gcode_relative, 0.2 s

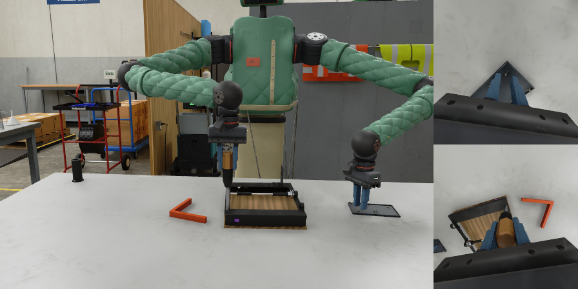R 854 -110 191, -2 0 -100, 0 -100 0, 31. L 719 326 30, 1 0 -100, -89 -45 -1, 22. Camera 1870 -38 475, -97 -10 -21, -10 99 0

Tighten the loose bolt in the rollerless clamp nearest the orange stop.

T1 G91 G1 X0.0 Y0.0 Z0.0 A0.0 B0.0 C0.0 S20.7
